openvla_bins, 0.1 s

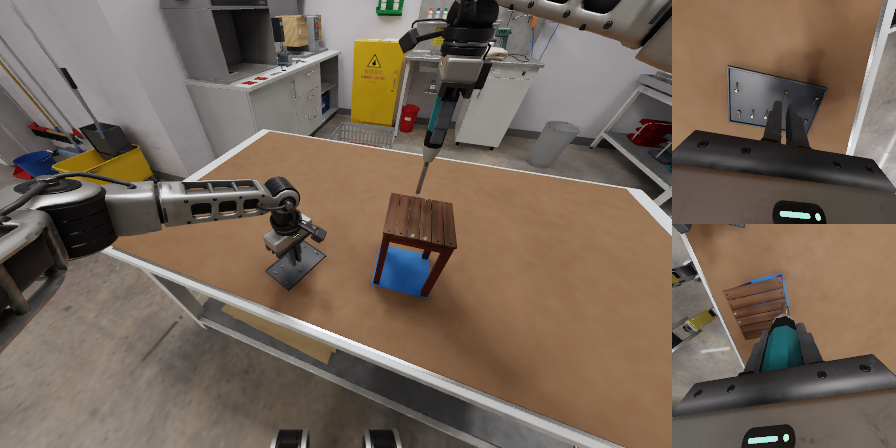R 193 -175 427, 0 72 70, 27 -67 69, 34. L -109 93 597, 1 72 69, -65 53 -55, 8. Base. Head 0 44. Camera 530, 0 -72 -70

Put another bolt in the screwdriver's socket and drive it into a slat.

128 128 128 128 128 128 3 128 130 130 128 128 128 21 128 128 128 128 128
